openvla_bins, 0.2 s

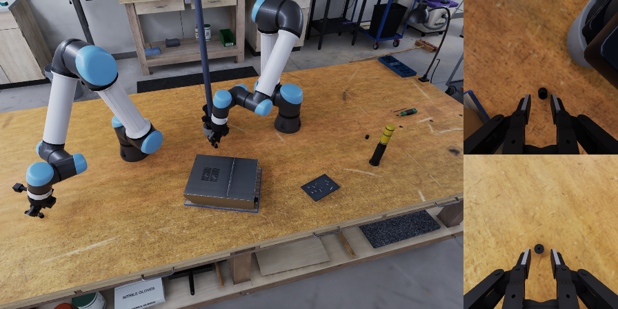R -777 219 1153, -46 56 69, 22 -68 70, 32. L -79 -71 1452, -14 63 76, 58 -57 58, 32. Camera 999, -2 -73 -69

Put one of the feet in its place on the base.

123 133 132 127 132 133 96 128 128 128 128 128 128 96
